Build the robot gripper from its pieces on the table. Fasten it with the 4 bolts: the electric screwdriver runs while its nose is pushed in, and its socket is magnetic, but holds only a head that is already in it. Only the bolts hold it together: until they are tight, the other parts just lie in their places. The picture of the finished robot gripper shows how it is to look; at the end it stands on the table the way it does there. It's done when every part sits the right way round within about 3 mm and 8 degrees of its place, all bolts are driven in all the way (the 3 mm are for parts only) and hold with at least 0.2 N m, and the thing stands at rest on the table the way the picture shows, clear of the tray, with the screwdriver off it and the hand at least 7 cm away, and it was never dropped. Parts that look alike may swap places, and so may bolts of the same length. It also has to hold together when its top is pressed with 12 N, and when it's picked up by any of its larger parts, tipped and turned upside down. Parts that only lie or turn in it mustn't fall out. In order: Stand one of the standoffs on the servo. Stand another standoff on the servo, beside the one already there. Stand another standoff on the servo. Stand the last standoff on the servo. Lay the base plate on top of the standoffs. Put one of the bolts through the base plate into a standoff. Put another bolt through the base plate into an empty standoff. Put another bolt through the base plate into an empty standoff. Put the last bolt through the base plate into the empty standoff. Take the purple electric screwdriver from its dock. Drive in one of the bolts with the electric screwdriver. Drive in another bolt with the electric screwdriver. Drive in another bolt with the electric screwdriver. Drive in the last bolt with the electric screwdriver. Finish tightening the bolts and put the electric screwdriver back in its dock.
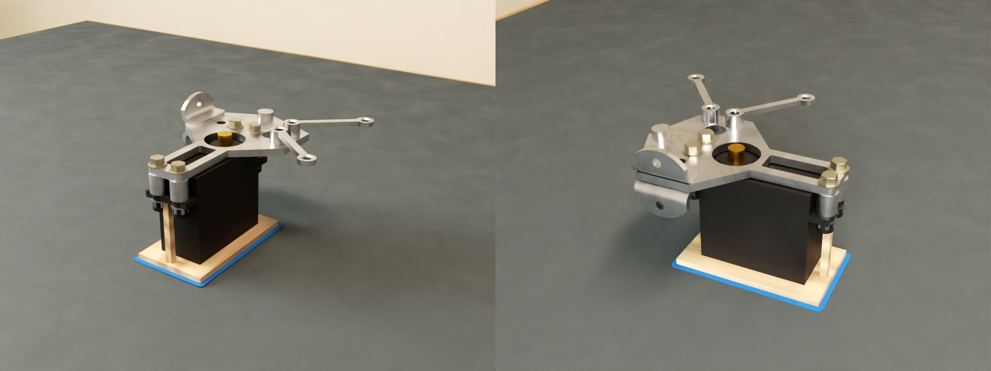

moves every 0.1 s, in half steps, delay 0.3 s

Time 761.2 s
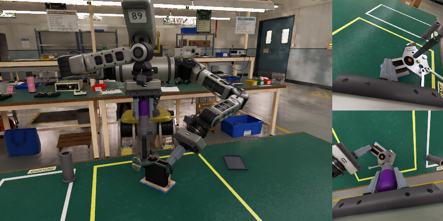C516 R479558425499600500404499472036e413516449 L500594412432560457447500585000e581557493

hold
hold
R500506500
R500508500
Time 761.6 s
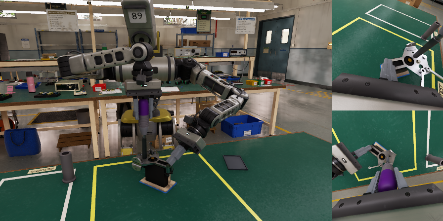C516 R479558425499600499404499472036e413516449 L500594412432560457447500585000e581557493

R500510500
hold
R500510500
hold
R501510498
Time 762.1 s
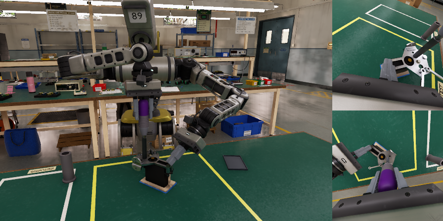C516 R479558426499600499404499472036e413516449 L500594412432560457447500585000e581557493

hold
hold
R500510500
hold
